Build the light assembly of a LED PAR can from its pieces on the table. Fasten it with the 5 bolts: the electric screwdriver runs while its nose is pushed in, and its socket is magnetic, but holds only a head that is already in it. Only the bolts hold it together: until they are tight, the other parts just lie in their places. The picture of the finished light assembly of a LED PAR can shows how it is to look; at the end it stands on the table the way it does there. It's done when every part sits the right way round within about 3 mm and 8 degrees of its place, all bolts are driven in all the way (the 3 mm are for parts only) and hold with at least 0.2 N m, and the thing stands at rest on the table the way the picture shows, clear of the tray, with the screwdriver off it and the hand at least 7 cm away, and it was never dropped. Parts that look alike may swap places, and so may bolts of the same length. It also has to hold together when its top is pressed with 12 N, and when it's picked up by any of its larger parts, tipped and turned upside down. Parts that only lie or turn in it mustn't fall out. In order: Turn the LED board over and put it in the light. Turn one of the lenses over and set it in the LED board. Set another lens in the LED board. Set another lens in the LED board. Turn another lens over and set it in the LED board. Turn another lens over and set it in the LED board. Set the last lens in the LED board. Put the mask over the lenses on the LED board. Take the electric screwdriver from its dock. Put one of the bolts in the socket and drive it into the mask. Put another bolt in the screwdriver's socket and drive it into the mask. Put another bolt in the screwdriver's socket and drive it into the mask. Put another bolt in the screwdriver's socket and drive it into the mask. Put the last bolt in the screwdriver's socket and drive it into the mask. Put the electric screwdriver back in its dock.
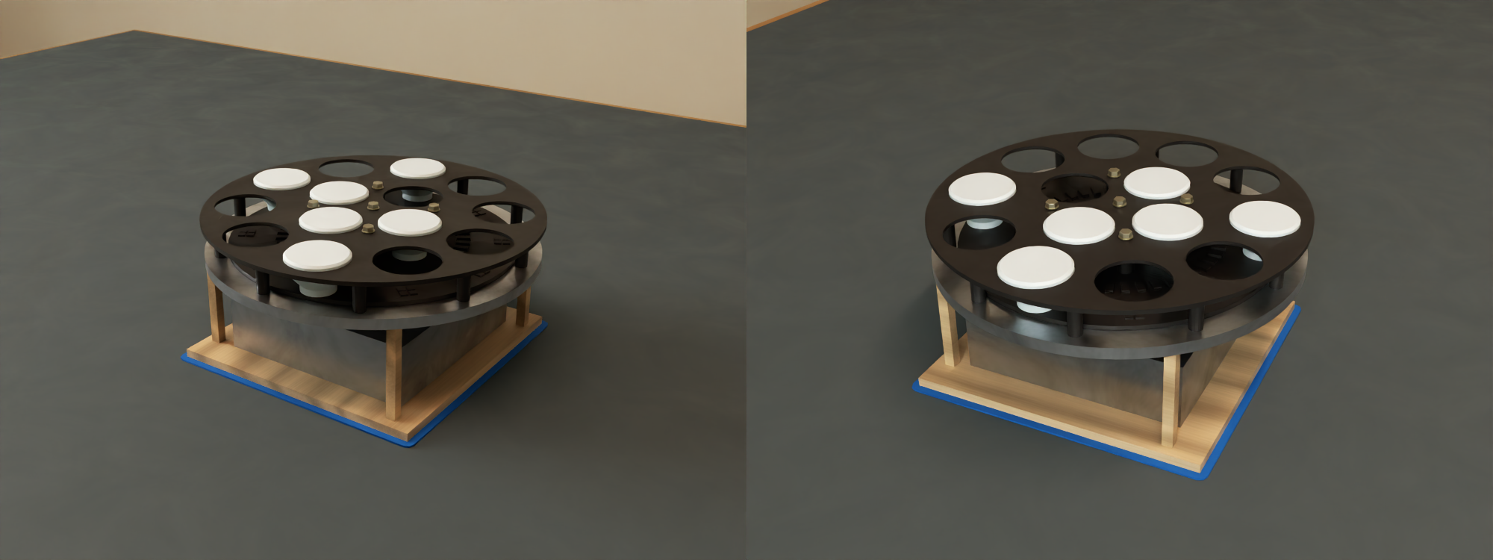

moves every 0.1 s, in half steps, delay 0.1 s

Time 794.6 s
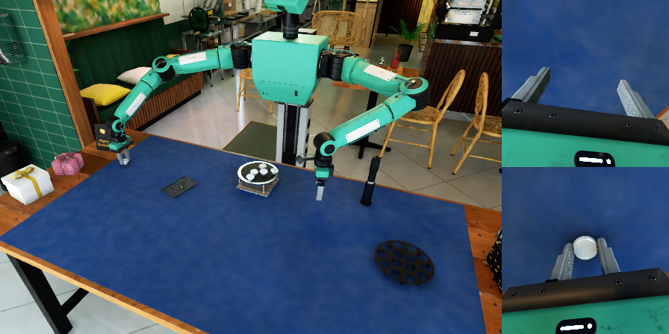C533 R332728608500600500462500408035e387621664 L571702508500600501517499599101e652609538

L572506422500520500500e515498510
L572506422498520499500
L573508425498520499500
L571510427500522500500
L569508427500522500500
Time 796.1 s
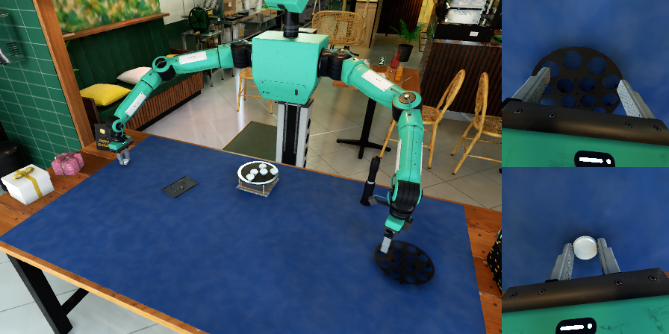C533 R332727607500600500462500408035e387621663 L623715451500600501566500576101e641623534

L508506493
hold
hold
hold
hold
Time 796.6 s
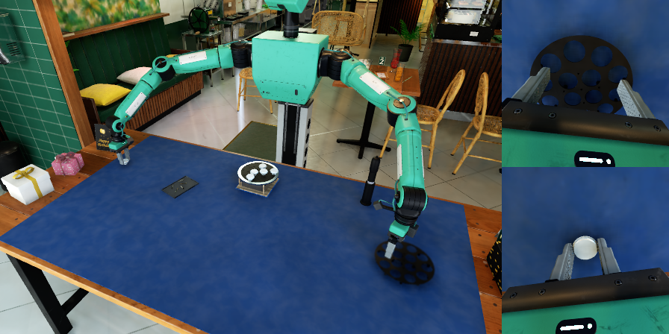C533 R332727608500600500462500408035e387621663 L625717450500600500567500574101e640624534

hold
hold
hold
hold
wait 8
R503494502
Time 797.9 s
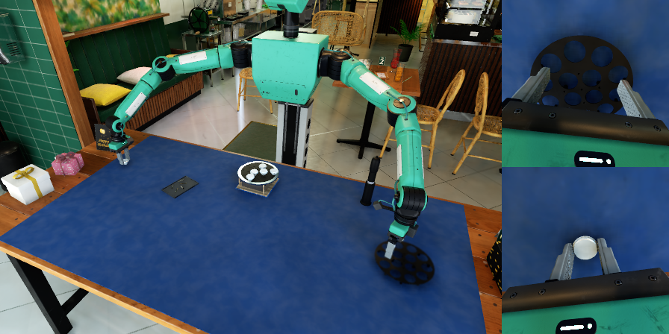C533 R332727608500600500462500408035e387621663 L625717450500600500567500574101e640624534

R506488499
R515474497
R529458492
R547448489
R565448486
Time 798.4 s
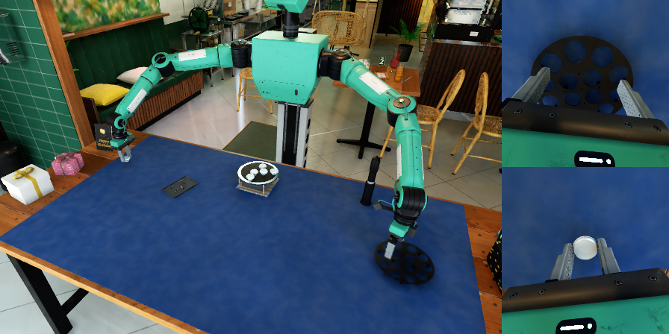C533 R338720606500600500462500408035e386615669 L624717450500600500567500574101e640624534

R579452481
R586460479
R591466476
R594470475e500480510
R597472475
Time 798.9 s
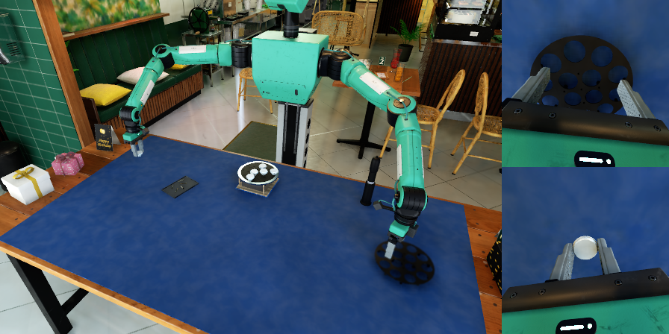C533 R358711601499600500462500408035e386609677 L625717450500600500567500574101e640624534

R596474476
R596478476
R596480476
R597482475e499490476
R598482473
